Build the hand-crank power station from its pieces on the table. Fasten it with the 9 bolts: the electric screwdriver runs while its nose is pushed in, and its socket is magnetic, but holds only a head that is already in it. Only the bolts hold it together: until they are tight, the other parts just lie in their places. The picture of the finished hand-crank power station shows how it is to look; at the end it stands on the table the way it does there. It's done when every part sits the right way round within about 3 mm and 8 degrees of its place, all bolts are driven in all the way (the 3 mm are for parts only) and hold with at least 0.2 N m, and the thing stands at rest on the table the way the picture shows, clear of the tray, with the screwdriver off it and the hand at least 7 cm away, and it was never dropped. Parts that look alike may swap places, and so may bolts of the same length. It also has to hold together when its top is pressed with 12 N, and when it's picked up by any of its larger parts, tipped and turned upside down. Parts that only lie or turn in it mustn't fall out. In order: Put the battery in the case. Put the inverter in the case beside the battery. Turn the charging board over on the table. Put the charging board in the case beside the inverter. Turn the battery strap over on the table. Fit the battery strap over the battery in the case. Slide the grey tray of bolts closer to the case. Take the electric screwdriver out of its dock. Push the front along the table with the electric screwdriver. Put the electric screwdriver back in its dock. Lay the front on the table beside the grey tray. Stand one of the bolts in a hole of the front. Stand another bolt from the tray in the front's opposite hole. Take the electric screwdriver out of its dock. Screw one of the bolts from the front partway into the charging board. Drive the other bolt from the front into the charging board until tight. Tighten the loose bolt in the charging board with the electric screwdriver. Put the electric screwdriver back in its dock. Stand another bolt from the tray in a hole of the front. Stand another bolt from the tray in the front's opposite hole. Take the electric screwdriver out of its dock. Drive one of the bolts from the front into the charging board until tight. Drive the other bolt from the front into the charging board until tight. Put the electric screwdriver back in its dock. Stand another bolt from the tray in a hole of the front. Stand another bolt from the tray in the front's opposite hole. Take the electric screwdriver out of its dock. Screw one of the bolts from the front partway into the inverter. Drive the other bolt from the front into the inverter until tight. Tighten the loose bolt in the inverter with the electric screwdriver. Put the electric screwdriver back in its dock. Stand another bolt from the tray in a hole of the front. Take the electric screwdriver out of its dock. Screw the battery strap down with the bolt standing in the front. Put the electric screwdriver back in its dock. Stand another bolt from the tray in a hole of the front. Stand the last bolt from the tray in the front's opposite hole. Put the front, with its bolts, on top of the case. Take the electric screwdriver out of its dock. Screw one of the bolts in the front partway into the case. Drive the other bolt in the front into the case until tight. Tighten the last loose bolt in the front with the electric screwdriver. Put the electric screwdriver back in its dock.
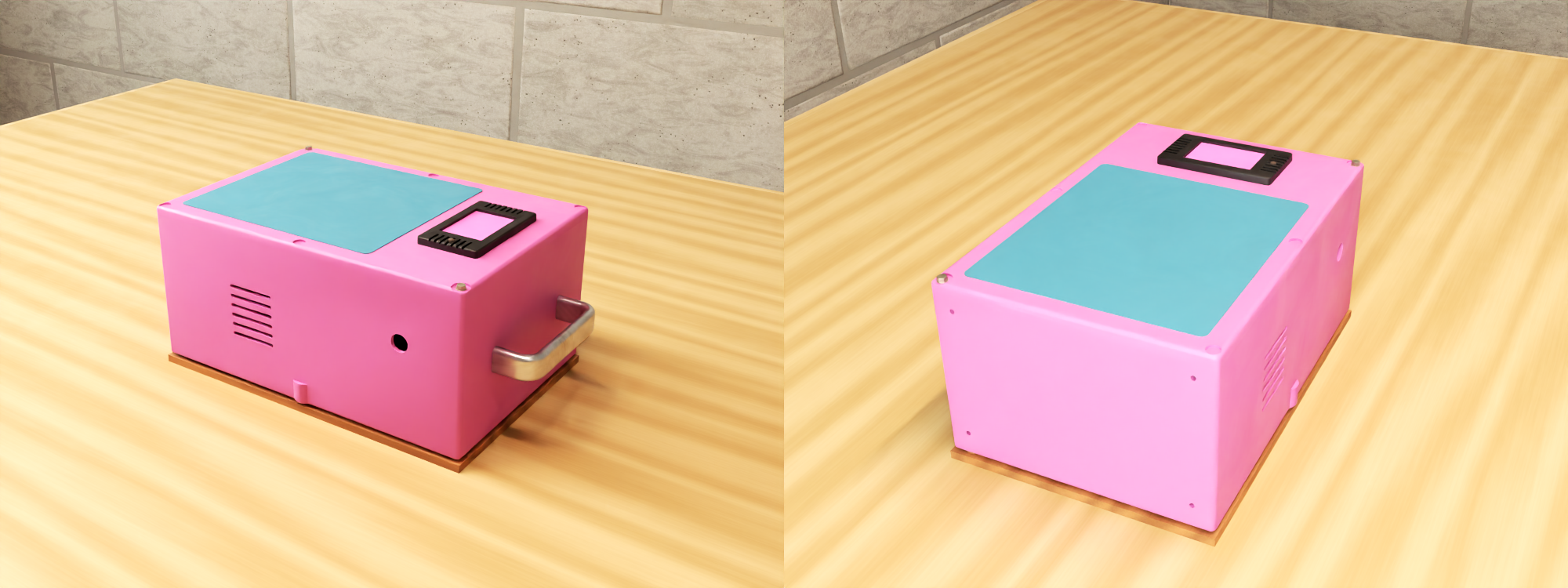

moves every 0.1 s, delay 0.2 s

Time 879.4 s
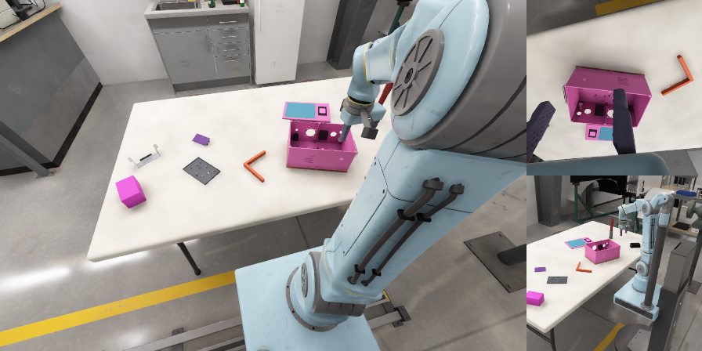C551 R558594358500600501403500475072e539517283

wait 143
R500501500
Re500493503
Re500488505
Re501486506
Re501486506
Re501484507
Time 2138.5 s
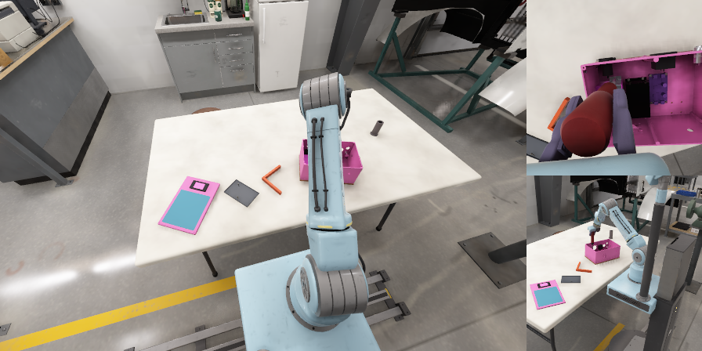C551 R568648438501592539600499499034e535561355

hold
hold
hold
hold
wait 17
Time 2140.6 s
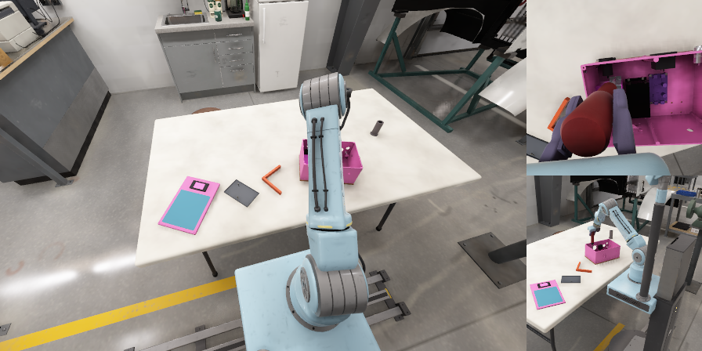C551 R568648438501592539600499499034e535561355

hold
hold
hold
hold
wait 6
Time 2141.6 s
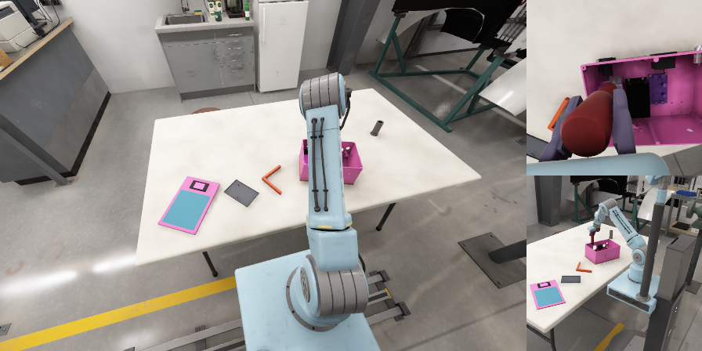C551 R568648438501592539600499499034e535561355

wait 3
R500500500
R499503500
R499505500
R499506500
R500506500
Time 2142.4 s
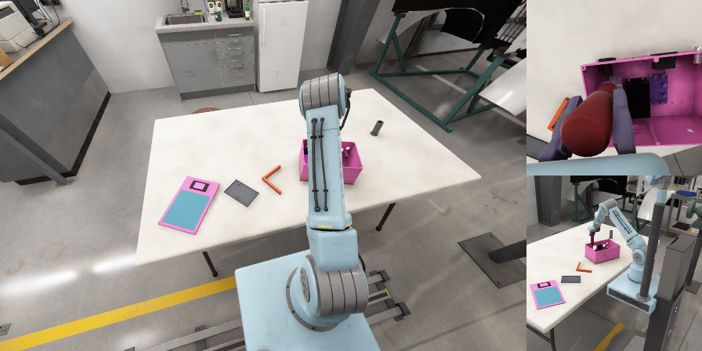C551 R568649438501592539600499499034e535562355

R500506500
R500505500
hold
R500500500499500500500
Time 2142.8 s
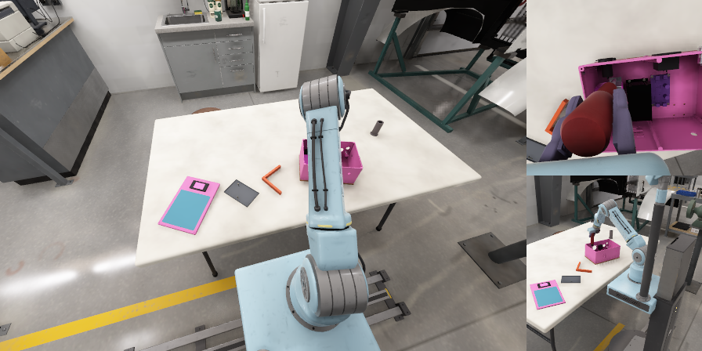C551 R568652439501592539600500499034e535564356

hold
R500499500
hold
hold
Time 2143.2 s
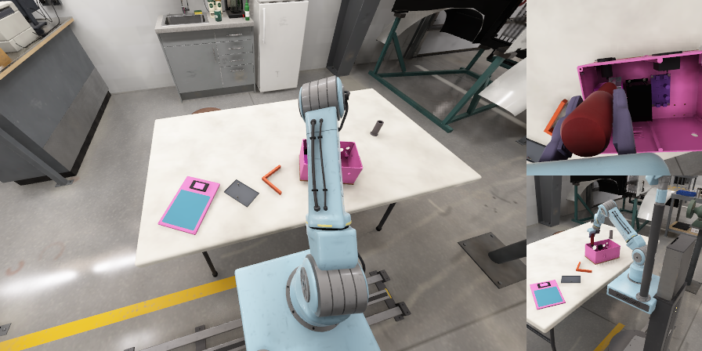C551 R568652439501592539600499499034e535564356

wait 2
R500499501
R500500501
R500501500
hold
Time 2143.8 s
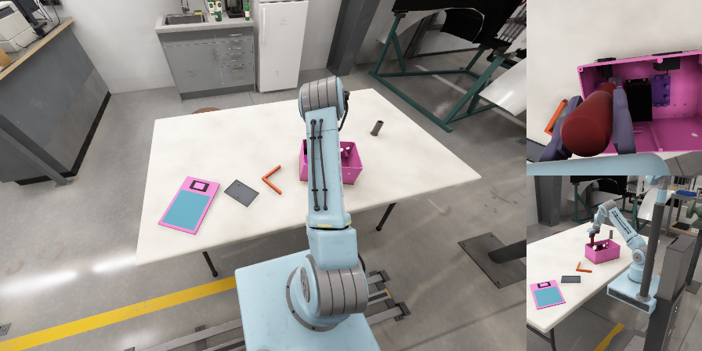C551 R568653439501592539600499499034e535564357

R500500500
R500501500
R499501499
hold
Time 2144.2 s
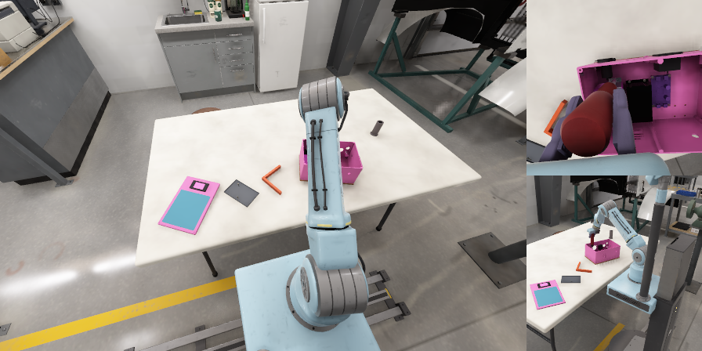C551 R568653439501592539600499499034e535565357

hold
hold
hold
hold
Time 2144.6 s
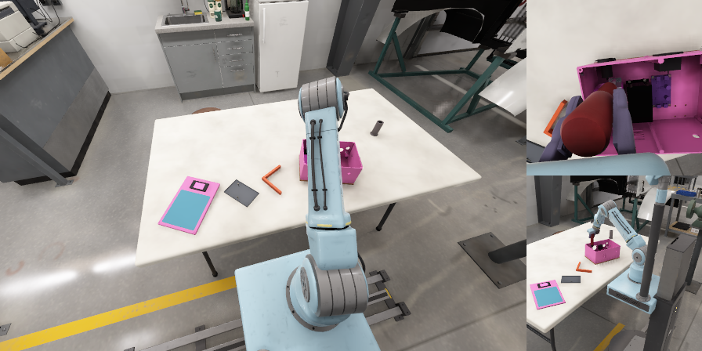C551 R568653439501592539600499499034e535565357

hold
R501500500
R502501500
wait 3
R499501501
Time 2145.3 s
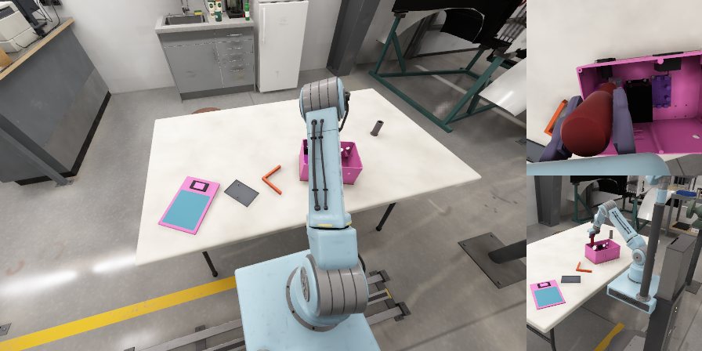C551 R568653439500592539600500499034e536565357

R497501501
hold
hold
R499501501
hold
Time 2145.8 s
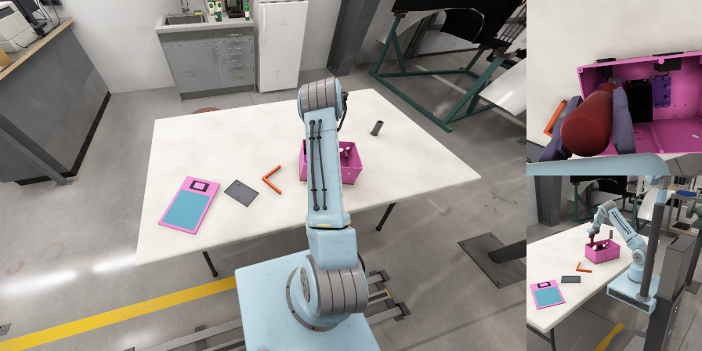C551 R567653439501592538600499499034e535565357

hold
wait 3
R501501501
R502500501
R502500501
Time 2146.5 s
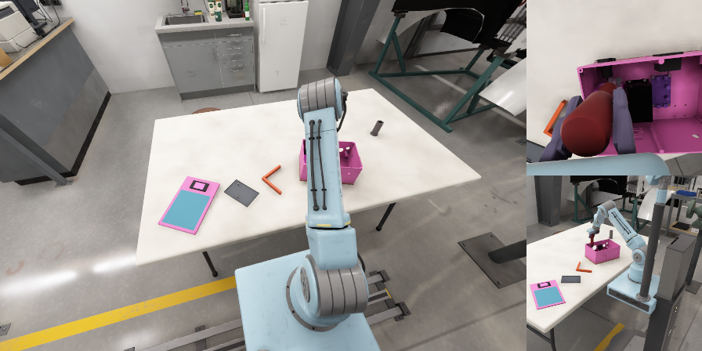C551 R567653439501592538600499499034e535565357

hold
R499500500
R497500500
R496500500
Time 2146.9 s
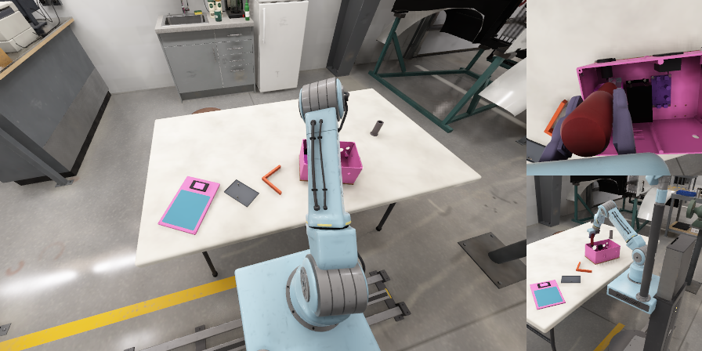C551 R568653439501592538600500499034e535565357

hold
R501500499
R504500498
R504500498
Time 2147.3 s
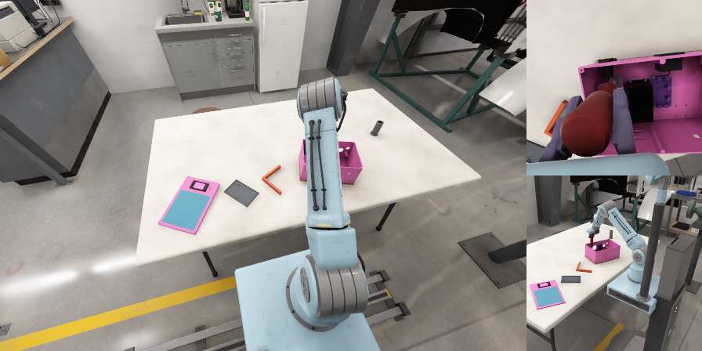C551 R567653439501592539600499499034e535565357

hold
hold
hold
hold
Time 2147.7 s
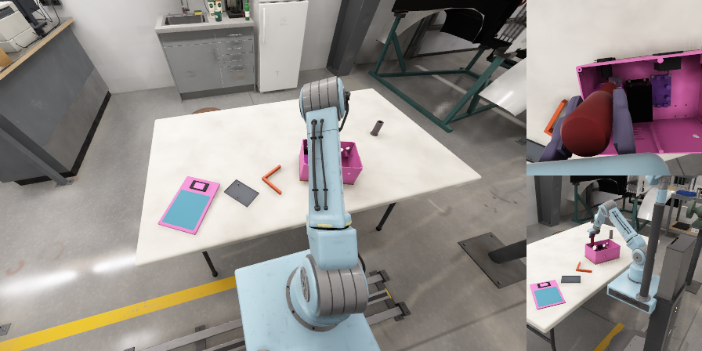C551 R568653439501592539600500499034e535565357

R500499500
hold
hold
hold
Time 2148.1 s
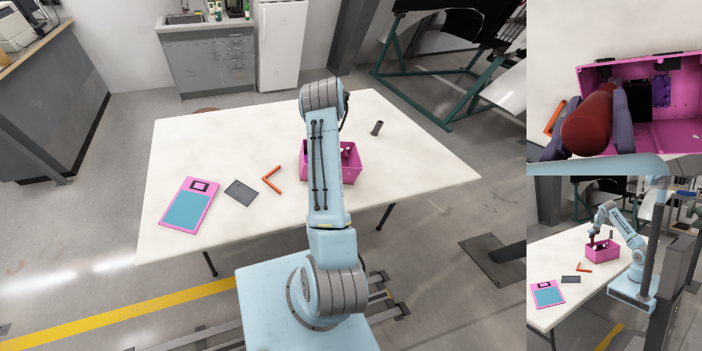C551 R568654439501592539600499499034e535565357

R500500500
R499501500
R499502500
hold
R500502499
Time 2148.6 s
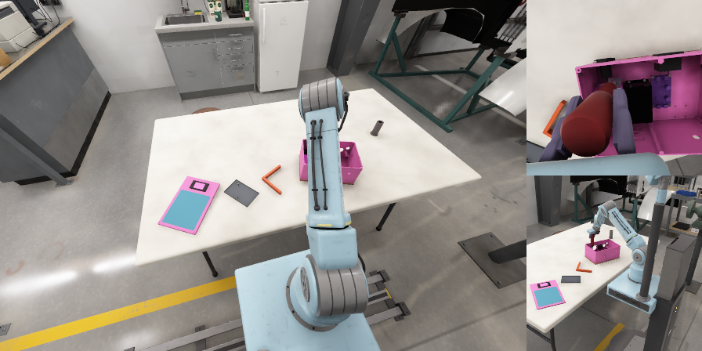C551 R568654439501592538600499499034e535565357

R501502499
R501501501
R501501502
hold
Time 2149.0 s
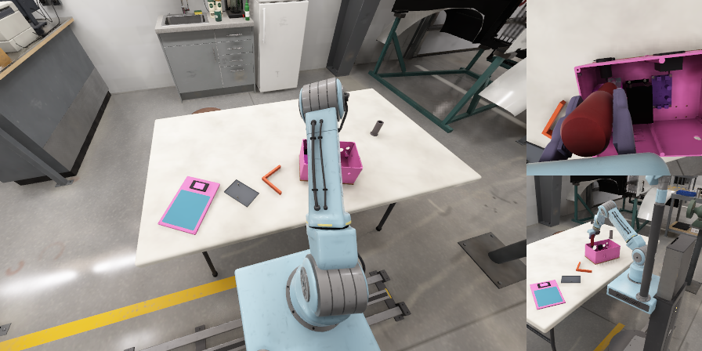C551 R568655439501592538600500499034e536566357

hold
R499500499
R498500498
R498500498
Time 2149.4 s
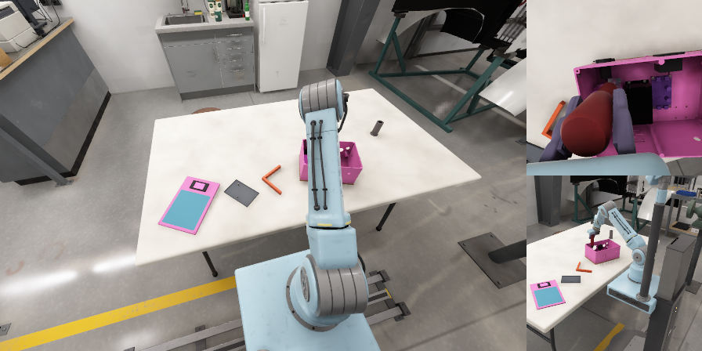C551 R568655439501592538600499499034e535566358

R499500499
R501500500
R503500501
hold
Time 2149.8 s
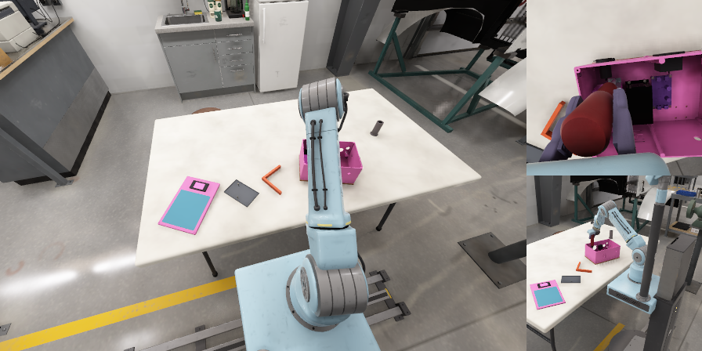C551 R568655439501592539600499499034e535565357

hold
hold
hold
hold
hold
